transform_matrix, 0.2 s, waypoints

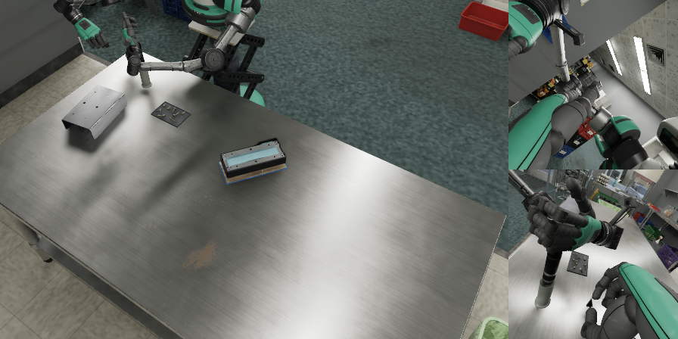R 546 -192 222, -21 19 -96, 24 96 14, 5, tips 18 32 107, 18 61 108, 6 43 74, -10 40 66, -22 39 60. L 415 -77 308, -98 -1 19, -4 99 -13, 0, tips 64 -96 80, 23 -81 105, 5 -84 111, -13 -78 106, -31 -69 91. Base. Camera 1540 1217 1349, -53 -35 -77, -55 84 -1
right matrix: -0.946 0.244 -0.212 0.546 0.205 0.960 0.191 -0.192 0.250 0.138 -0.958 0.222; gripper: 0.005; thumb: 0.018 0.032 0.107; index: 0.018 0.061 0.108; middle: 0.006 0.043 0.074; ring: -0.010 0.040 0.066; little: -0.022 0.039 0.060
left matrix: 0.183 -0.039 -0.982 0.415 0.135 0.991 -0.014 -0.077 0.974 -0.130 0.187 0.308; gripper: 0.000; thumb: 0.064 -0.096 0.080; index: 0.023 -0.081 0.105; middle: 0.005 -0.084 0.111; ring: -0.013 -0.078 0.106; little: -0.031 -0.069 0.091
base: 0.000 0.000 0.000

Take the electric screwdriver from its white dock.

right matrix: -0.947 0.244 -0.209 0.546 0.204 0.959 0.198 -0.192 0.248 0.145 -0.958 0.222; index: 0.018 0.062 0.108; middle: 0.006 0.044 0.074; little: -0.021 0.039 0.059
left matrix: 0.185 -0.039 -0.982 0.416 0.130 0.991 -0.015 -0.079 0.974 -0.125 0.189 0.256; thumb: 0.064 -0.096 0.079; index: 0.023 -0.080 0.105; little: -0.032 -0.068 0.090
